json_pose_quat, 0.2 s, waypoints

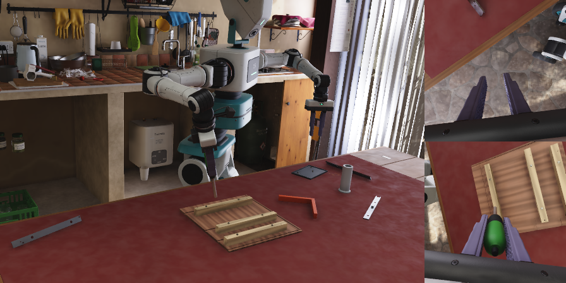R 173 -615 183, 5 38 -92, 45 -83 -32, 30. L 422 267 110, 0 0 -100, -89 -46 0, 34. Base. Camera 589 -1949 702, -29 91 -29, 95 31 5
{"right": {"position": [0.173, -0.615, 0.183], "rotation": [0.182, -0.955, -0.223, -0.070], "gripper": 0.030}, "left": {"position": [0.422, 0.267, 0.110], "rotation": [0.002, -0.854, 0.520, 0.001], "gripper": 0.034}, "base": [0.000, 0.000, 0.000]}

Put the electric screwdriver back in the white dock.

{"right": {"position": [0.204, -0.581, 0.191], "rotation": [0.170, -0.957, -0.224, -0.067], "gripper": 0.000}, "left": {"position": [0.435, 0.252, 0.105], "rotation": [0.002, -0.867, 0.497, 0.001]}}
